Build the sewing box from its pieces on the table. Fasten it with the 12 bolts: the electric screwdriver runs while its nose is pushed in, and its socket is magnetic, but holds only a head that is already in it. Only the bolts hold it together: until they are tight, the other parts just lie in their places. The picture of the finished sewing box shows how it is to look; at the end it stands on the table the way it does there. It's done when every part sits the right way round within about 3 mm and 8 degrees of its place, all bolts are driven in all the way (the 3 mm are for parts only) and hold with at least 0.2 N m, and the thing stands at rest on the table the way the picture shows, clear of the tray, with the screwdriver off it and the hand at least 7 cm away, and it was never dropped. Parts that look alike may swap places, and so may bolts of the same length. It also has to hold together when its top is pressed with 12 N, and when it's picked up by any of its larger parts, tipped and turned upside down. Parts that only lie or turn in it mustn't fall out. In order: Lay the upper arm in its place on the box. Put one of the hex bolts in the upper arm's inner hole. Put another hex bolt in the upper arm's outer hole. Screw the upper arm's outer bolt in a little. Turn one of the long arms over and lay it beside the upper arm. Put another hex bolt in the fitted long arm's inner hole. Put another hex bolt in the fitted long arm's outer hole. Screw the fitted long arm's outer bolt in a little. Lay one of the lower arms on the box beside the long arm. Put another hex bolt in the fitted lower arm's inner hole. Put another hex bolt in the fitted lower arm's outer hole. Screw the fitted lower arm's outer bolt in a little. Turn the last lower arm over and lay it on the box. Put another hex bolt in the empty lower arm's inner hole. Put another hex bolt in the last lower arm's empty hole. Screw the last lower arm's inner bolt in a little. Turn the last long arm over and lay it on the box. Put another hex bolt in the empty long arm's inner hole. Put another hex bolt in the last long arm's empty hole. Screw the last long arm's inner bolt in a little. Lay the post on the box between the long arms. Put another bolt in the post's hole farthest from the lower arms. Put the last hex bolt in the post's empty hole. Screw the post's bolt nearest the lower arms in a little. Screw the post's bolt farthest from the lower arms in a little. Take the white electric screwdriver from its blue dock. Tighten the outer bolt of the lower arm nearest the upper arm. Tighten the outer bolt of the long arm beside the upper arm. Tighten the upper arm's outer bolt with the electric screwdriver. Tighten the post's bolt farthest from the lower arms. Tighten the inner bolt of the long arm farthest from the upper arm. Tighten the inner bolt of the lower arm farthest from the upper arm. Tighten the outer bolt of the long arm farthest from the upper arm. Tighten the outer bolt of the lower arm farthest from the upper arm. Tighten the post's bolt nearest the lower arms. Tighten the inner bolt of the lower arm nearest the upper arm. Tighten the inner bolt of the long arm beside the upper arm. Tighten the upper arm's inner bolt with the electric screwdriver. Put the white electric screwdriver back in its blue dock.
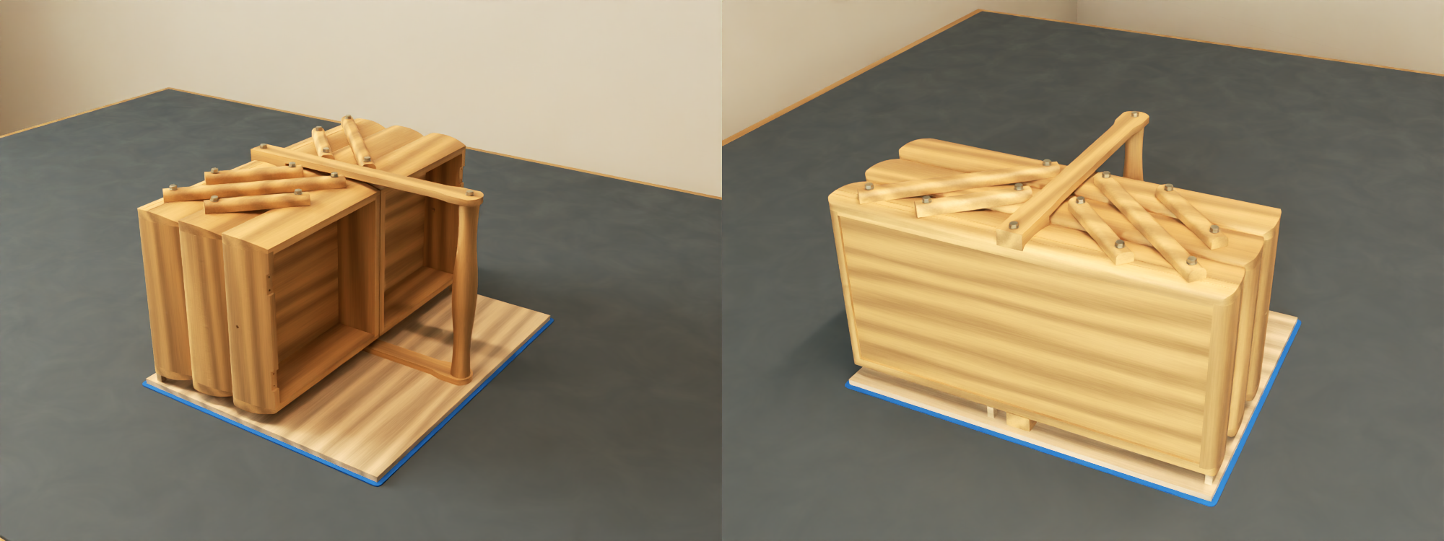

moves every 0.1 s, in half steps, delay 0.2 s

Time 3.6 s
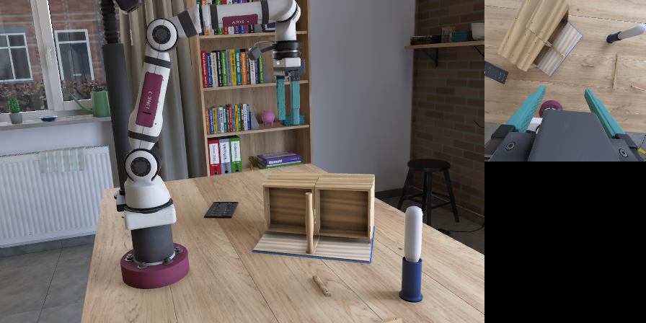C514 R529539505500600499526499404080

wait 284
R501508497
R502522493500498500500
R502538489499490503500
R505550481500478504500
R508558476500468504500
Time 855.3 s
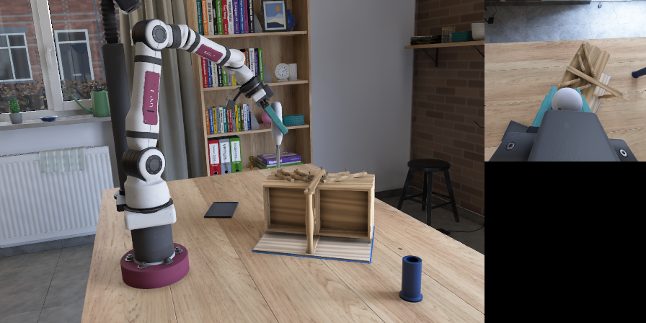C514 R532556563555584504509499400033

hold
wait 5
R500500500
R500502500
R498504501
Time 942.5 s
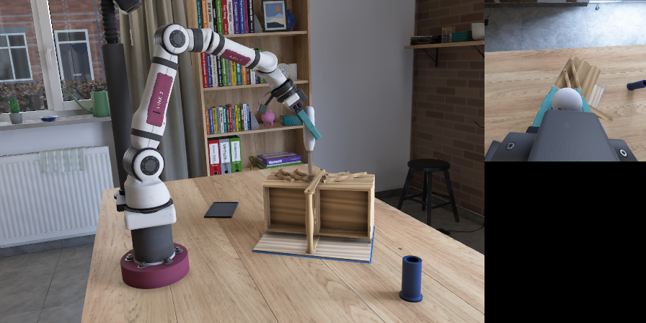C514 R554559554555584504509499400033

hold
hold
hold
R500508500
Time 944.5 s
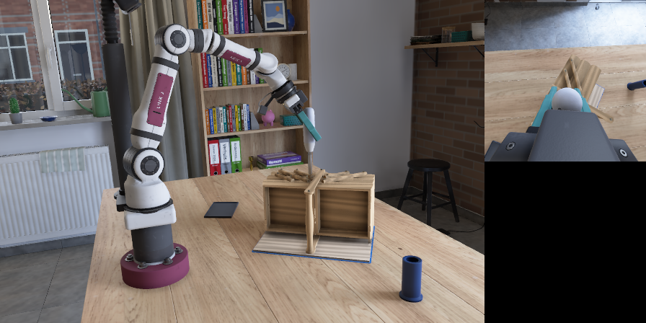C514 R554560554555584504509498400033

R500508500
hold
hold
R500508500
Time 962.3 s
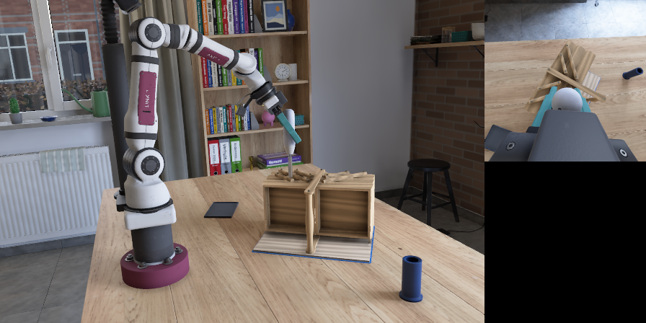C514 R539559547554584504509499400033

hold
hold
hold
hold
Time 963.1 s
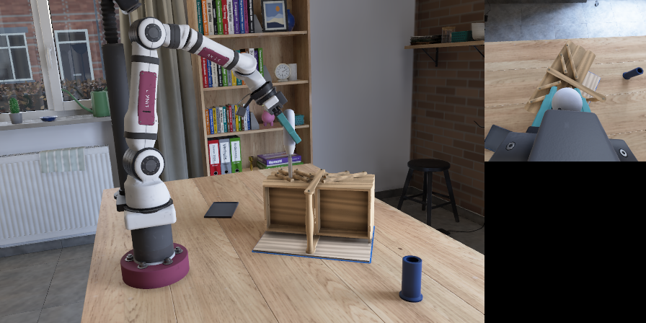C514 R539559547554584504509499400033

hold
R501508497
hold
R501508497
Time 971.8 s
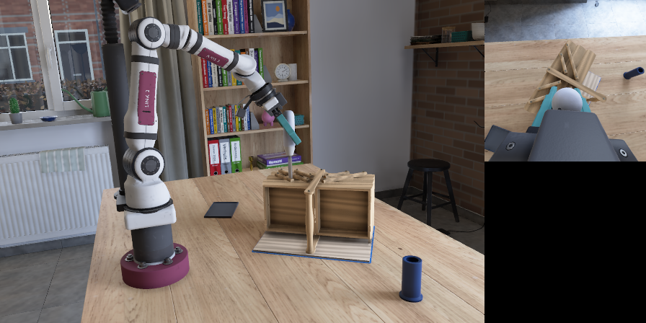C514 R539560547554584504509499400033

R504470494
R513472484
R527476466500504500500
R542484443500512500500
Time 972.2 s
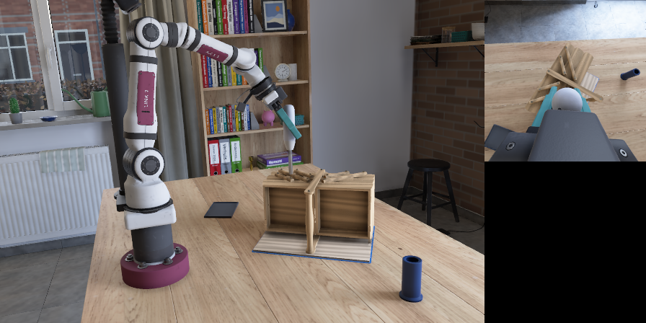C514 R540555546554584504509499400033

R557492426500516500500
R566496421499516498500
R566500416499518498500
R562500411499518498500
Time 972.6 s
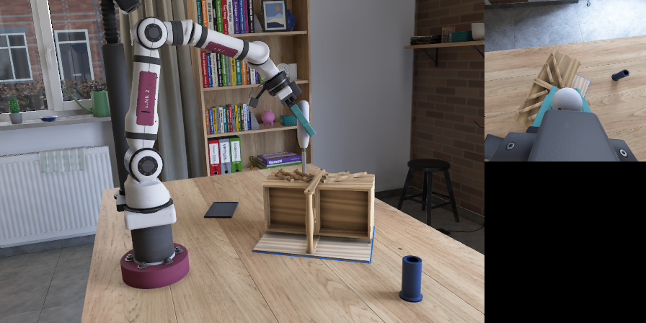C514 R548553536554584501503499400033

R557500409499516498500
R557500409497514499500
R556504407497514499500
R553508404499514498500
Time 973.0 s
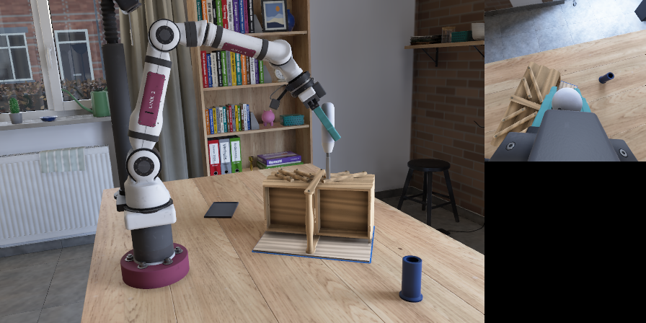C514 R562553515554584495490500400033

R552510402499512498500
R553510404499512498500
R552512407499512496500
R549514406497510497500
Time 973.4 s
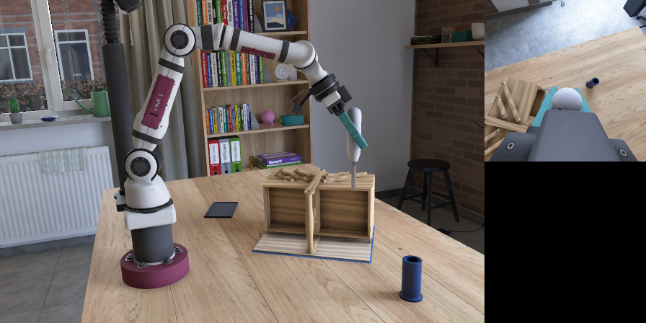C514 R574555495553584490482500402033

R546518405497508497500
R546522403499506496500
R544528403499506496500
R540538409
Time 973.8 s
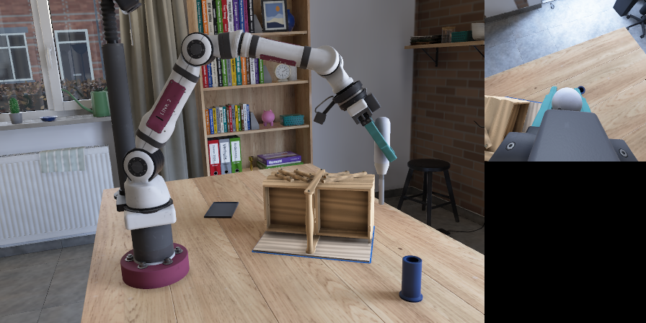C514 R584559476553584486476499403033

R532544423497502499500
R522550442499500503500
R513550463
R507544484
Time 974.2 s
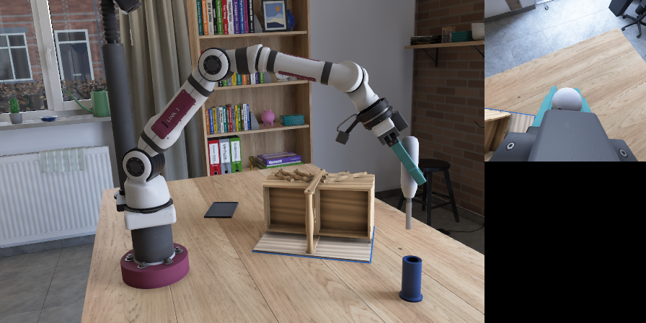C514 R592567458553583485474499403033

R503532497
R501514502
hold
hold
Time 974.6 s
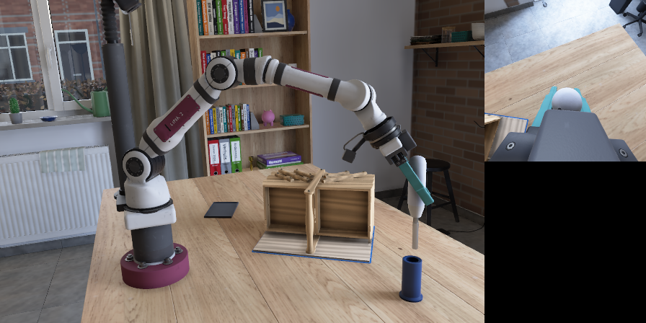C514 R593575455553584485474499403033

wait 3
R498518501
R496550501
R496568500
R497570497
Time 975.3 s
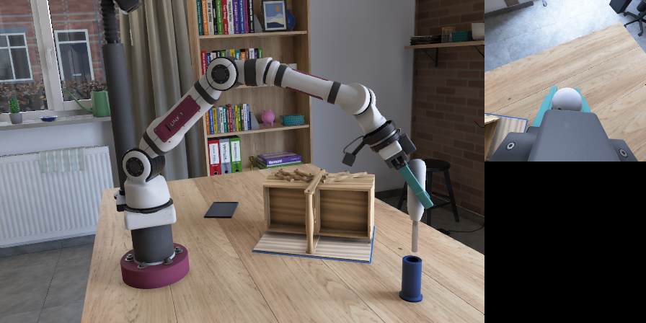C514 R593577455553584485474499403033

R499566496
R499560498
R498548501
R497532499
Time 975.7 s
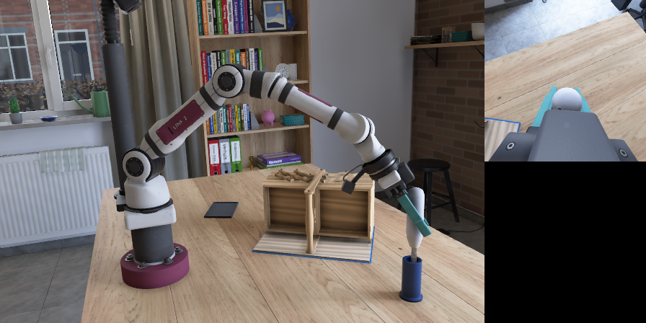C514 R593594454553584485474499403033

R496524500
R498516501
R499512503
R501508502498498501527
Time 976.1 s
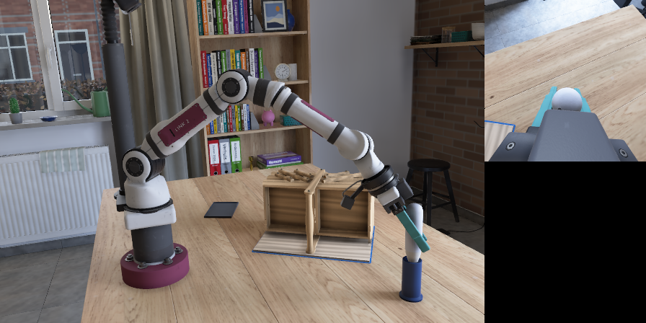C514 R592600454553584485474499403033

R500506500
R502504499500500500500
R500502500
hold
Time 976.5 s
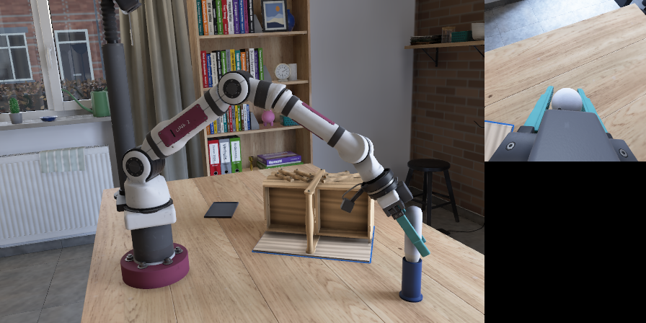C514 R592602455552584485475498403054

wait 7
R500492500
R501482502
R499470503
R499462503
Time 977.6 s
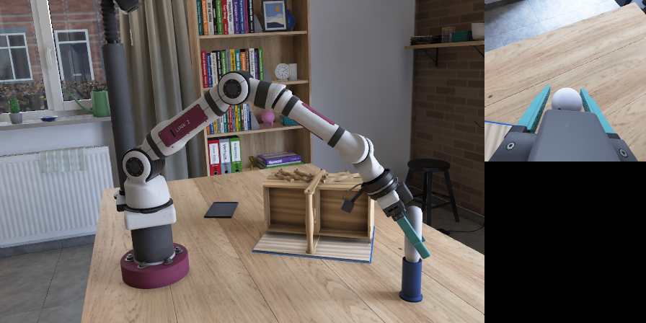C514 R592602455552584485474499403060

R501442502
R501420502
R500408500
R500406500
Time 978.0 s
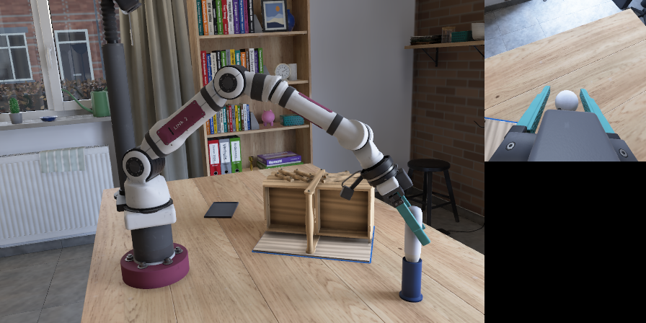C514 R592593455553584485474499403060

R500436500
R500474500
hold
hold
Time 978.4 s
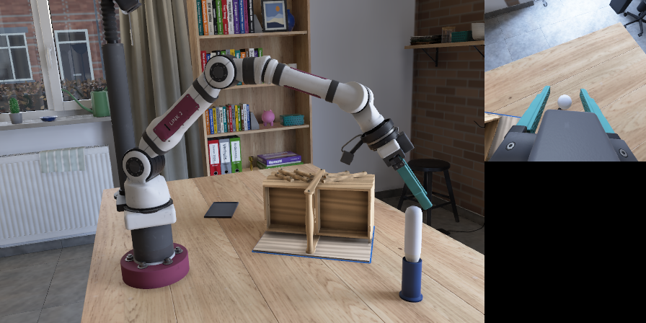C514 R592576455552584485474499403060

hold
hold
hold
hold
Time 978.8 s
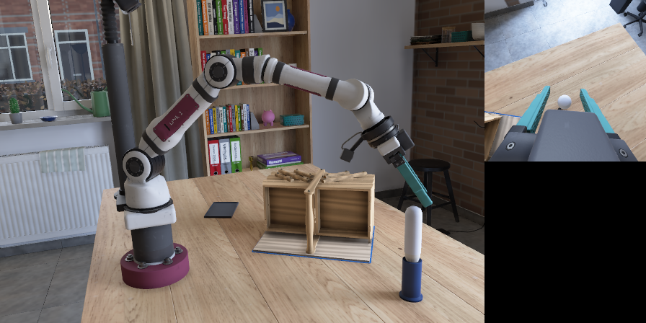C514 R592575455552584485474499403060

hold
hold
hold
hold
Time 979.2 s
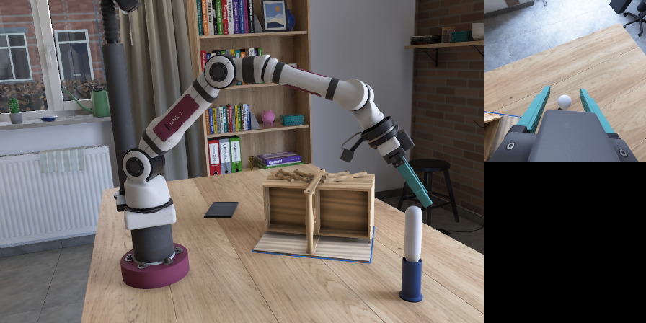C514 R592575455552584485474499403060

done
